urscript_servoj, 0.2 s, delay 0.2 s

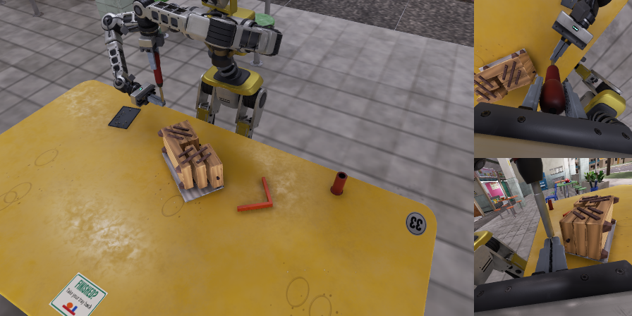R joints 58 74 -98 112 -4 48 -127, 315 -136 160, 0 99 -12, 100 0 0, 2. L joints 117 -8 -86 83 -64 92 23, 315 -127 351, 1 -1 -100, -94 -34 0, 34. Torso joints 408. Base. Camera 1148 668 1008, -60 -32 -73, -47 88 0
servoj([1.0100, 1.2886, -1.7100, 1.9517, -0.0761, 0.8316, -2.2122]) # right
rq_move(251) # right
servoj([2.0406, -0.1324, -1.5006, 1.4567, -1.1087, 1.6119, 0.3941]) # left
rq_move(175) # left
set_torso([0.408])
set_base([0.000, 0.000, 0.0000])

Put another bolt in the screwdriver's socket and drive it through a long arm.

servoj([1.0097, 1.2885, -1.7070, 1.9531, -0.0695, 0.8365, -2.2156]) # right
rq_move(254) # right
servoj([2.0294, -0.1358, -1.5119, 1.4634, -1.1150, 1.6029, 0.3984]) # left
rq_move(254) # left
set_base([0.000, 0.000, 0.0001])
